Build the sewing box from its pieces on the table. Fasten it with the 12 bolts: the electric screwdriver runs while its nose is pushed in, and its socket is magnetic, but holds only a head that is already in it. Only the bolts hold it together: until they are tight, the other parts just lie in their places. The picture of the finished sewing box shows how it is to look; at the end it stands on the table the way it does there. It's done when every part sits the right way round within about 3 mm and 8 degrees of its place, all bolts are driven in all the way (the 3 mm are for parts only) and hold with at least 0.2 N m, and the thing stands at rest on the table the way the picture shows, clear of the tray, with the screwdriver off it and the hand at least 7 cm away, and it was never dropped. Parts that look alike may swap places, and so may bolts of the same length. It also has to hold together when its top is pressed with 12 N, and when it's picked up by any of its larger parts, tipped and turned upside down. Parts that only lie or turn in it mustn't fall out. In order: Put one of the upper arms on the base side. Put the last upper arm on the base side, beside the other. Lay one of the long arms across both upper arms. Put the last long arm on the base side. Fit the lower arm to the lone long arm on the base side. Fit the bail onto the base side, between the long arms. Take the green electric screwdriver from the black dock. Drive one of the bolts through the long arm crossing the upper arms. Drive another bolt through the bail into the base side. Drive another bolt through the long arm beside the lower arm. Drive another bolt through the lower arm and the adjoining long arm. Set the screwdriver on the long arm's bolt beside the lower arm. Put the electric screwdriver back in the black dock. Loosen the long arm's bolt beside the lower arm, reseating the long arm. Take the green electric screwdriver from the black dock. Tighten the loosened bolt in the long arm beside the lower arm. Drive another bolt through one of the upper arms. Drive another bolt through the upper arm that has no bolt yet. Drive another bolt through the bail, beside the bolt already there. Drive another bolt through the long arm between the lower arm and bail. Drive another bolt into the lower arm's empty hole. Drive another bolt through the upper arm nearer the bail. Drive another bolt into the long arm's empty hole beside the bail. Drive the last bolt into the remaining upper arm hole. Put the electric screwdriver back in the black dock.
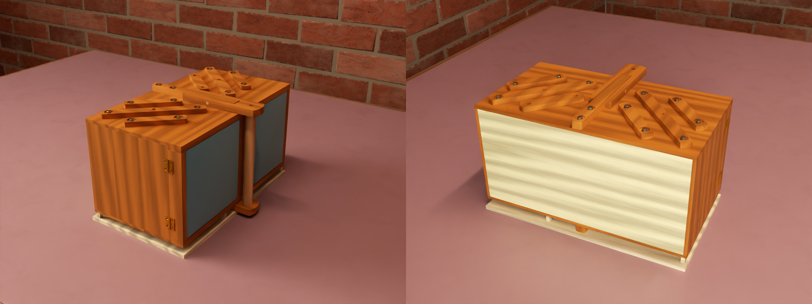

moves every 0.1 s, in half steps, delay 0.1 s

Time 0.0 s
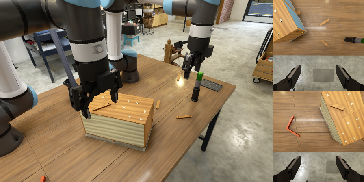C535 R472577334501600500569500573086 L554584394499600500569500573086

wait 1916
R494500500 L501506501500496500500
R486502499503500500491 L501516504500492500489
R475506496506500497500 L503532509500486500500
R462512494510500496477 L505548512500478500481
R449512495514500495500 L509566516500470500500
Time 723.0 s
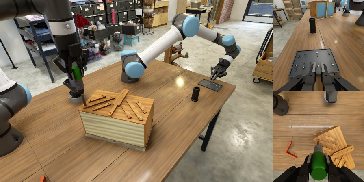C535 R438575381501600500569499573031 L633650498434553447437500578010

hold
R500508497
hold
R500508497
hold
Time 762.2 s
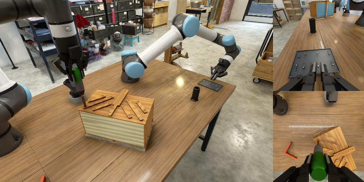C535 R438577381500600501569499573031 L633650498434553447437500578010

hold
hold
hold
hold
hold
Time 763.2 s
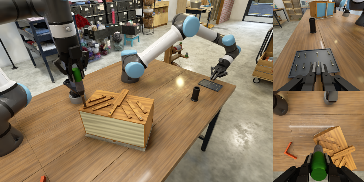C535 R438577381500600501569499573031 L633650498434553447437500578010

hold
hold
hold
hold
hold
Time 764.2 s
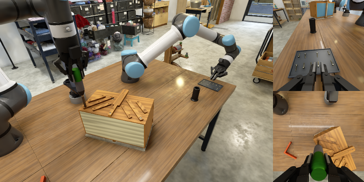C535 R438577381500600501568499573031 L633650498434553447437500578010

hold
hold
hold
hold
hold
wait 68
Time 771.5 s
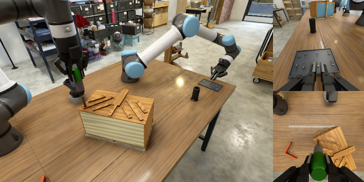C535 R438577381500600501569499573031 L633650498434553447437500578010

hold
hold
hold
hold
hold
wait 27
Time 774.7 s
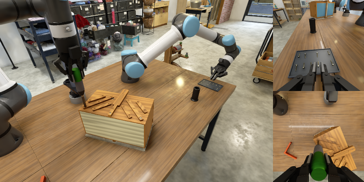C535 R438577381500600501569499573031 L633650498434553447437500578010

hold
hold
hold
hold
hold
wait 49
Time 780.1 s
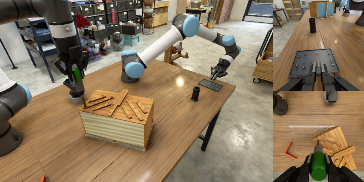C535 R438577381500600501569499573031 L633650498434553447437500578010

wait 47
L499502499
L497504497501498501500
L495508494501496501500
L490512493500496500500
L489512491500496500500
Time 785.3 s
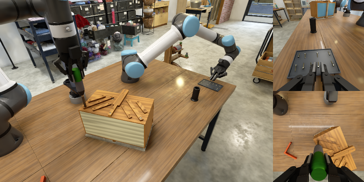C535 R438577381500600501569499573031 L633650497434552446436499577010

L490512493500496500500
L493510495
L496508498
L499506499
L500506500
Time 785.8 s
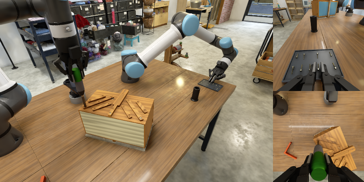C535 R438577381500600501569499573031 L630653496435552444434500576010

hold
hold
L500502500500498500495
L500502500500498500495
L500502500501500499495
hold
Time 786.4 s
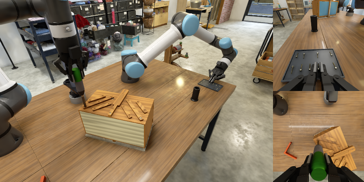C535 R438577381501600501569499573031 L630654496436552444434500575006

L500502500500500500500
hold
hold
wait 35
L501498499
L499490499
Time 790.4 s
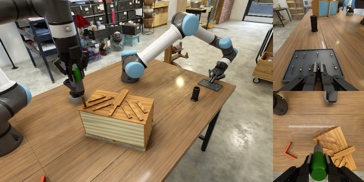C535 R438577381500600501569499573031 L630654496436552444434500575006

R500502500 L496480498500502497500
R501498501 L489472494500502494500
R501492501 L476464486499504490500
R499484501 L461462479498506486500
R496468498 L446460471495508480500
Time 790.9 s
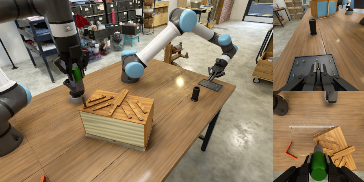C535 R438576381500600501569499573031 L626647493438555445436504577006

R493460493 L433462463494510476500
R484462482 L427464459497512473500
R473466471 L424468459497514473500
R458472455 L422470460497514473500
R446480441 L424470462497514473500
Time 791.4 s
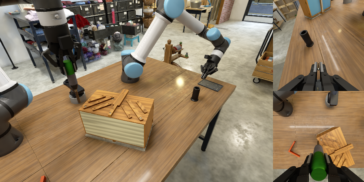C535 R431567375501600502569498573031 L605637482447567448449524583006

R436484431 L425468460495516474500
R431488425 L425468460495516474500
R431490422 L422468460497516476500
R434490425 L421468459497516476500
R442492437 L424472459497518476500
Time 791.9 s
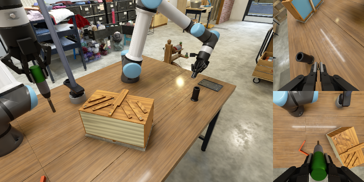C535 R415564357501600502569498573031 L585629472456576452467537587006

R455494452 L424472459497518479500
R470496468 L422470460497518479500
R482498481 L422468460497518479500
L425468460497518479500
R499498499 L424468459498518480500
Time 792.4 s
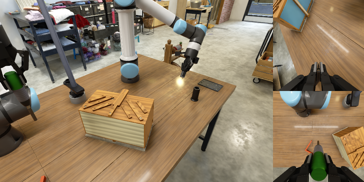C535 R406563347500600501569499573031 L562621460466583456494545589006

L422468460498518480500
L422470460496520481500
L422470457496520481500
L422470457498520483500
L424468459498520483500
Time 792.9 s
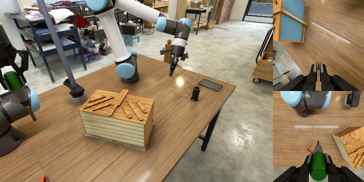C535 R406563347500600501569499573031 L542613450474587459516546587006

L424466459496520481500
L424468459498520483500
L422468460496520484500
L424468462496520484500
L424466462498520483500
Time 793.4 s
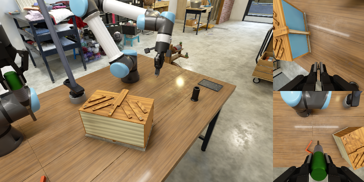C535 R406563347500600501569499573031 L521604439482590461540543581006

L424468462499520484500
L421472459498520486500
L421476456496520484500
L424478456498520483500
L424482456499520484500
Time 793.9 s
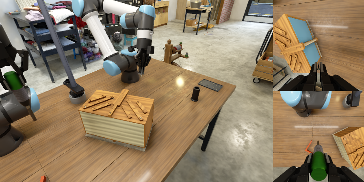C535 R406563347500600501569499573031 L499597427490592463562535571006

L420488454498522486500
L420494454498522486500
L420498454499520484500
L420502454499520484500
L420506454499520484500
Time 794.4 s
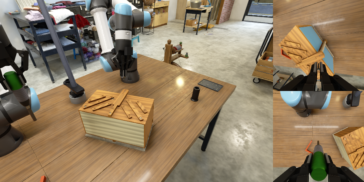C535 R406563347500600501569499573031 L477594415497594465579524557006

L420508457499520484500
L421510459499520484500
L422514460499520484500
L424516459499520484500
L428520460499518487500
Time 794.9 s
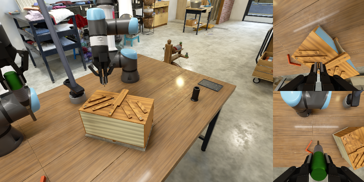C535 R406563347500600501569499573031 L455597404505594465591510540006

L435526465500516489500
L447528472499512490500
L461530479499510493500
L478530488
L490526495499502499500
